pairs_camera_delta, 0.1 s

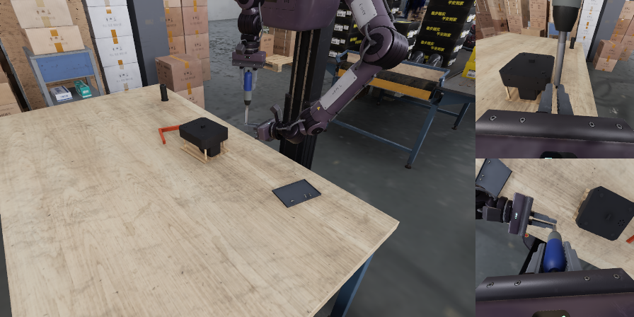R 38 -268 988, -1 83 56, -96 -17 23, 30. L 42 -128 1071, -74 -18 65, 65 -41 63, 8. Base. Camera 1394, 1 -83 -55

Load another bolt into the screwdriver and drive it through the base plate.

R: position x=+0 y=+0 z=-1 grip=-30 | L: position x=+1 y=+0 z=+0 rotation rx=+0.1 ry=-0.1 rz=+0.0 grip=+1 | base forward=+0 left=+0 turn_left=+0.0
